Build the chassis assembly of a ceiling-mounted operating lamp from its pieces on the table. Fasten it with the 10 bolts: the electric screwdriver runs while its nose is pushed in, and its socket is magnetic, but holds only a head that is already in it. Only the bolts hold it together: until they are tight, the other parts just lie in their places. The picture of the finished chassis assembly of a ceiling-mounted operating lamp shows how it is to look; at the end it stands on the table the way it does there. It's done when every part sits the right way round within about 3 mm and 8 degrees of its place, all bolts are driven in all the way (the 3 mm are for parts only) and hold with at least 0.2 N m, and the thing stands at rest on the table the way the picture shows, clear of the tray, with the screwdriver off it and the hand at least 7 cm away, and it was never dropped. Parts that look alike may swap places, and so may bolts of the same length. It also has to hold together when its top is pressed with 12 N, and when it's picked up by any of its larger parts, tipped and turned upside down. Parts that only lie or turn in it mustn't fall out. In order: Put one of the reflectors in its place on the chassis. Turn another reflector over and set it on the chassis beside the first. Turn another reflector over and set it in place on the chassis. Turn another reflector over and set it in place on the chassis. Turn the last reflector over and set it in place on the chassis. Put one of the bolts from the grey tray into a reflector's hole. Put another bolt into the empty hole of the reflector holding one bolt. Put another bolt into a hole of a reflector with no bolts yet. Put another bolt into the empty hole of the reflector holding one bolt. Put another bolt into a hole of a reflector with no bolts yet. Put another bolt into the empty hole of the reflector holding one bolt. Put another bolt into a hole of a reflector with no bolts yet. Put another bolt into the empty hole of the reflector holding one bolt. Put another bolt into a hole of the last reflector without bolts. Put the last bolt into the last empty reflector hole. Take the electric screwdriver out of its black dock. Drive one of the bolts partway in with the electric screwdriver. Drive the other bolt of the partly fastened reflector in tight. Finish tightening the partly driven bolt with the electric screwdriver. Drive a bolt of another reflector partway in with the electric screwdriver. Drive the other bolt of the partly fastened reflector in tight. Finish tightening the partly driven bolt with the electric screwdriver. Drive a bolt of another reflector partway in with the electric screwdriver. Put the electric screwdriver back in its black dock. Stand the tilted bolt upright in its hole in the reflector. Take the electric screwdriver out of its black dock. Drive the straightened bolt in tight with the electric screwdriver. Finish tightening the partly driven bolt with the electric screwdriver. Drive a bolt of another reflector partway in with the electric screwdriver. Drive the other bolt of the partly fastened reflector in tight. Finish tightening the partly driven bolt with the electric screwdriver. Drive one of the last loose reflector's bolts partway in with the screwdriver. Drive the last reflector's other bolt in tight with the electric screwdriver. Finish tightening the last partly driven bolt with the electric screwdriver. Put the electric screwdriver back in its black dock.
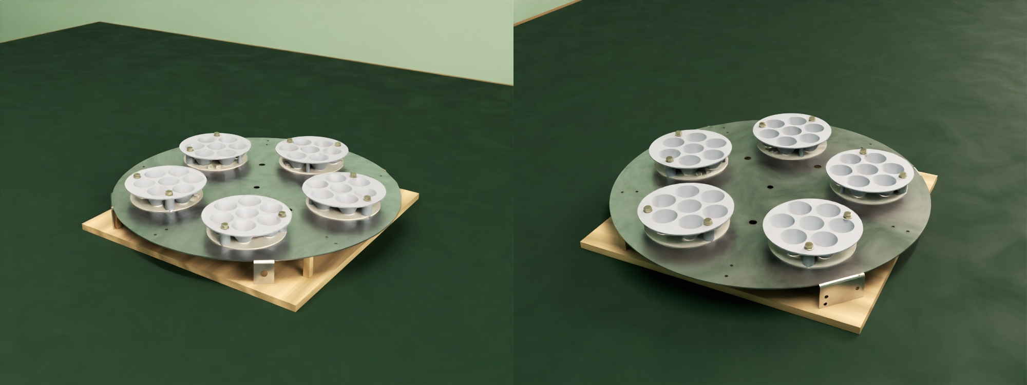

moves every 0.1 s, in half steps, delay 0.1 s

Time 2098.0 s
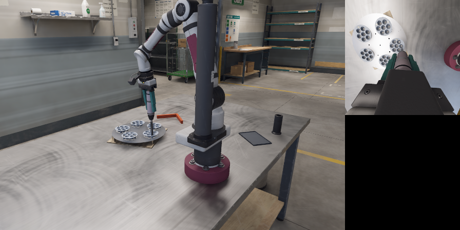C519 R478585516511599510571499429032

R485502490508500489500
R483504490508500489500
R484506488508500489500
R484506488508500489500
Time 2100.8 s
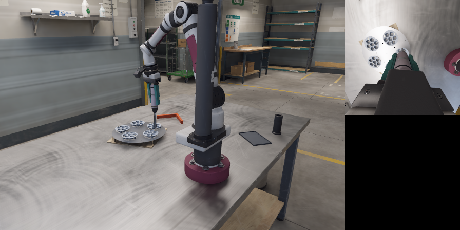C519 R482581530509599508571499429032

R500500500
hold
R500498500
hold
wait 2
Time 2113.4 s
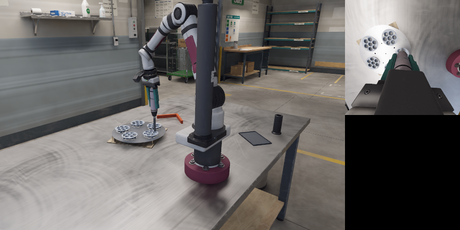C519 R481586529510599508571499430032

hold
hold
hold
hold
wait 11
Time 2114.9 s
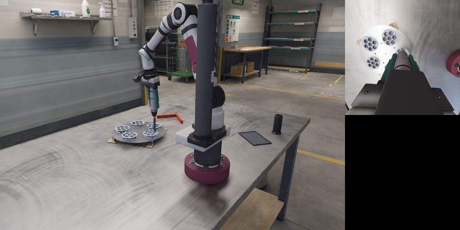C519 R481586529510599508571499430032

hold
hold
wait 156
R496504497502500498500
R493500495505500497500
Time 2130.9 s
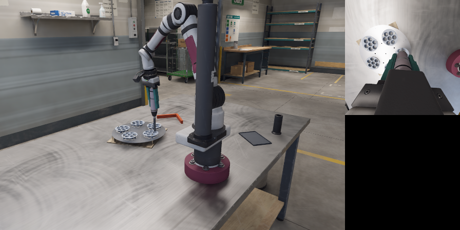C519 R481586529510599509571499429032

R489500492507500493500
R485502490507500491500
R484504488508500489500
R484504488508500489500
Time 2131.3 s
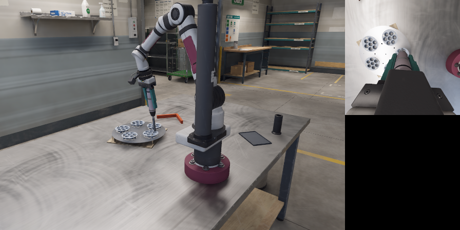C519 R478585527518597514571497429032

R483506490508500489500
R483506490507500491500
R485508490507500491500
R485508488507500491500
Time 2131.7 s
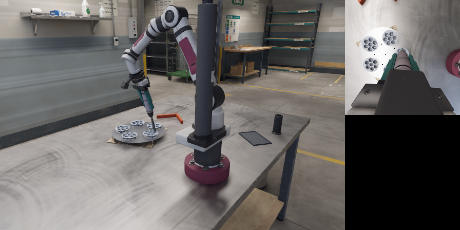C519 R475585525528594521570495429032

R484508488508500489500
R485508490508498489500
R489508492505498493500
R491506495505500495500
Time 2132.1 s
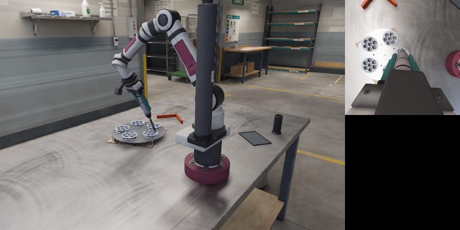C519 R472586523537588528570493429032

R494504497
R498498500
R500492500500500502500
R500486500
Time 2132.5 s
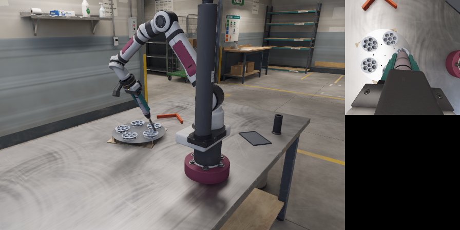C519 R471586523539587529569493428032

R502484500500500502500
R502484502
R494484511497500504500
R484484526495500507500
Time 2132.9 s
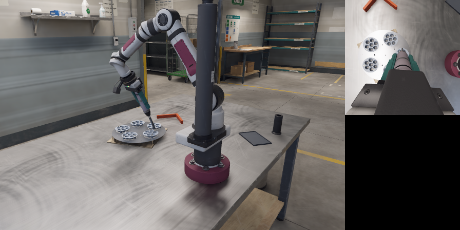C519 R471583523538588529570493429032

R477486539492500511500
R469490548492500511500
R466494554492500513500
R464494556492498515500
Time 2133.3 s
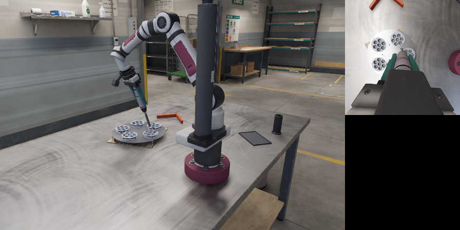C519 R466581532532592523570494428032

R464494556494498515500
R464496556494500513500
R466496554492500513500
R466496554492498515500
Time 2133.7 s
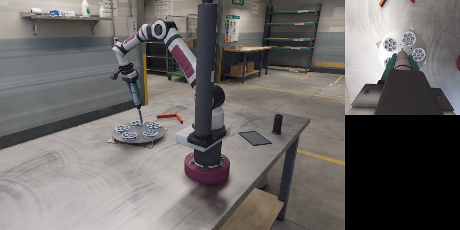C519 R458580543522596516570496429032

R466500556494498515500
R464504556494500513500
R469506546494500511500
R480508532497500510500
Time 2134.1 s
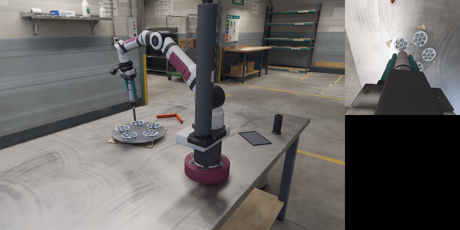C519 R451581555512599510571498429032

R489506519
R495500507500500502500
hold
R500498500
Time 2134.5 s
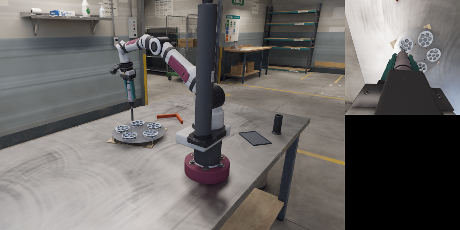C519 R449582558509599509571500429032

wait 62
R500498500500504500500
R500498498500516500500
R500498498500528500500
R502498498500532500500
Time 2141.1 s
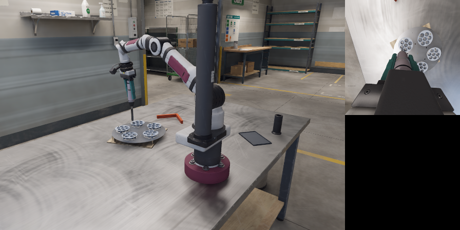C519 R449582558510599508567500426032

R502498498500534500500
R502500498500536500500
R500498498500534500500
R500498498498534500500
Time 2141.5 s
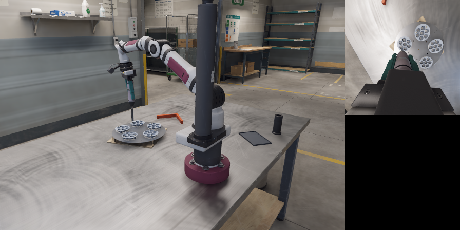C519 R449582558511599506546500411032

R500498498498532500500
R500498498500518500500
hold
hold
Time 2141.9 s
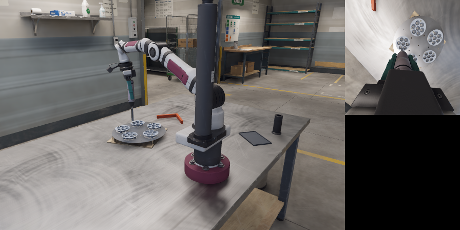C519 R449582557512599502527499404032

R500498500500500500500
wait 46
R500500500
R496504497
R492506497
R494506499
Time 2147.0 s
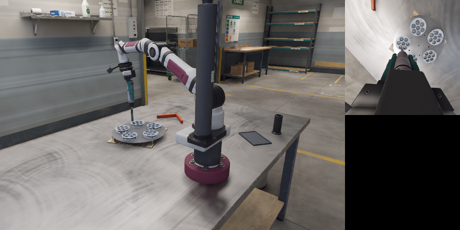C519 R449583557512599503527499404032

R498506500
R500506500
R500504500
hold
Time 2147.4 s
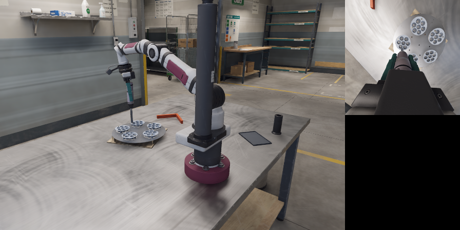C519 R448584557512599503527499404032

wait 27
R500500500
R500504500
R500508500
R500510500
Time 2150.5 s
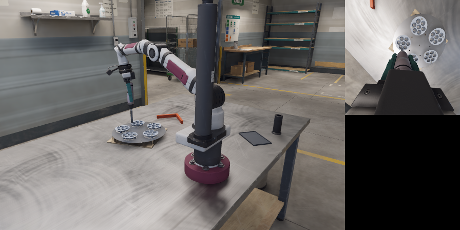C519 R448585557512599503527499404032

R500510500
hold
hold
hold
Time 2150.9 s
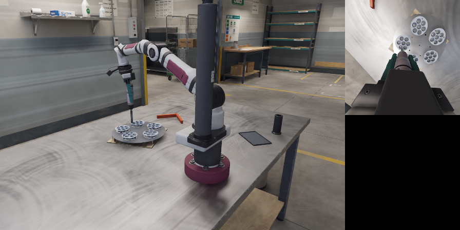C519 R448586557512599503527499404032

hold
hold
hold
hold
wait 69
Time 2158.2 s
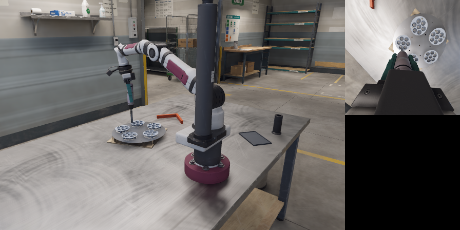C519 R448586557512599503527499404032

hold
hold
hold
hold
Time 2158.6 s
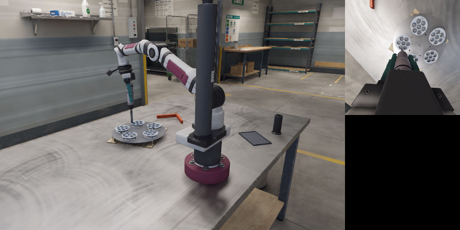C519 R448586557512599503527499404032

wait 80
R498504498502500498500
R493500493505500495500
R489500488509500493500
R490504486509500491500
R488504486511500491500
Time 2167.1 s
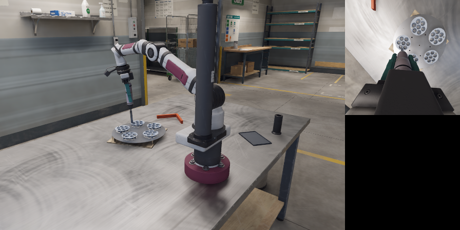C519 R447585555516598507527503404032

R488506484511500491500
R488506484511500491500
R488506486509500491500
R488506486509500491500
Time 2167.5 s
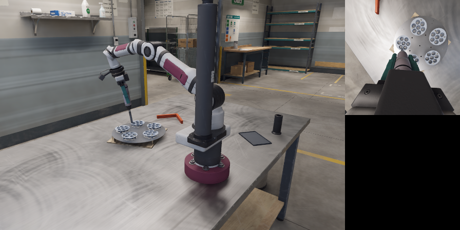C519 R445585552524596517527510404032

R488508484511500491500
R488510484511500491500
R488508486509500491500
R489508490507500493500
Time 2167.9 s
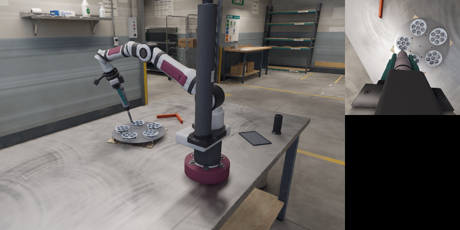C519 R442586549531591526528517406032

R493508493507500495500
R497502495
R498498500500500500500
R500492500
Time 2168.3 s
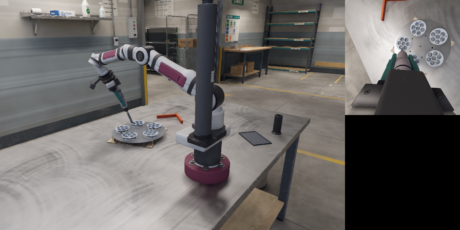C519 R441587548536588531529521407032

R500486500
R502484502
R502484502498500502500
R502480502
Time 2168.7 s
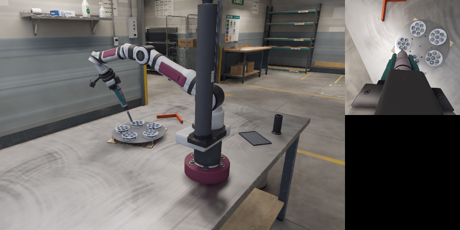C519 R441585548535588530529521406032

R502474502
R511468506498502500500
R524464513498504500500
R545464524498506500500
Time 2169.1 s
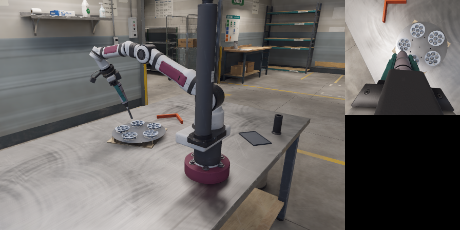C519 R442580549535589529528519406032

R564468533496508501500
R579474539494510501500
R587480542494512501500
R593484541494512499500
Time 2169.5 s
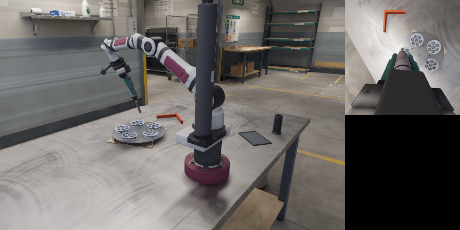C519 R454573556535591524523517404032

R594484539494512501500
R596486535494512501500
R596486533494512501500
R597488529494512501500
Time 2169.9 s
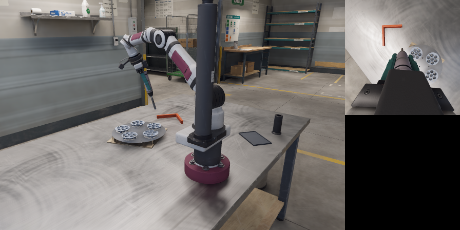C519 R475570564535592516514512402032

R599488528494512501500
R599488526496512501500
R600490522496510501500
R601490518495510503500
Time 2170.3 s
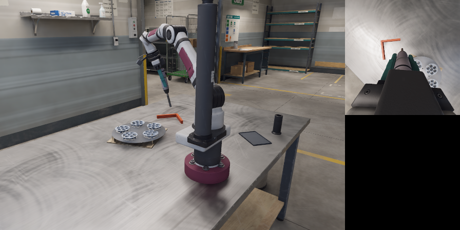C519 R496568570534594509505508400032

R603490516495512503500
R603490512497512504500
R602492510498510502500
R602492508498510502500
